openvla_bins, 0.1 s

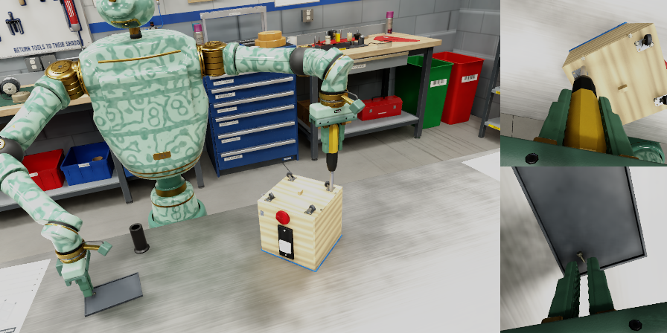R -439 334 974, 9 88 46, 28 42 -86, 10. L 218 -53 956, 9 88 47, -96 20 -19, 28. Base. Camera 730, -9 -88 -46

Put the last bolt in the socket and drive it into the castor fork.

128 129 129 128 128 128 23 128 128 128 128 128 128 0 128 128 128
